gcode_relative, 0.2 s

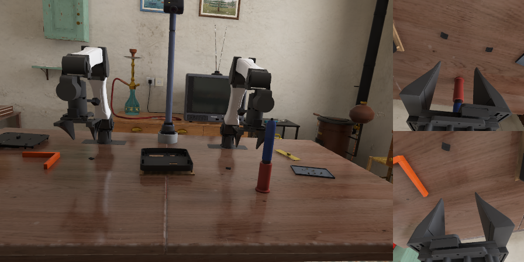R 398 -293 118, 1 3 -100, 5 100 3, 70. L 397 294 110, 4 -4 -100, 4 100 -4, 75. Camera 1360 -9 386, -97 11 -23, 10 99 7

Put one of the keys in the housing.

T1 G91 G1 X0.0 Y1.1 Z-4.9 A0.0 B-0.2 C-1.8 S56.0
